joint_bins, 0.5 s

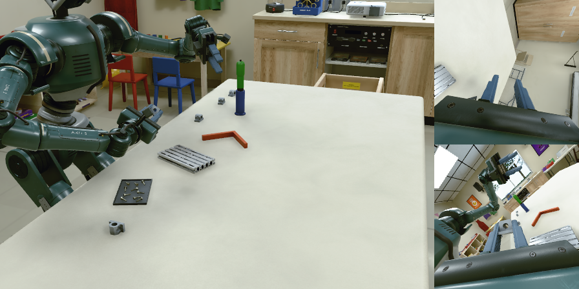R joints 63 62 -90 111 6 44 -92, 381 -74 218, -1 100 9, 86 5 -50, 24. L joints 60 52 -43 121 68 -57 -82, 514 116 328, 64 -62 -45, 21 -42 88, 35. Torso joints 355. Base. Camera 1052 -1245 682, -34 85 -39, 93 37 -1

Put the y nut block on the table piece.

128 128 128 128 128 128 128 2 152 98 115 97 192 83 101 80 128 128 128 128
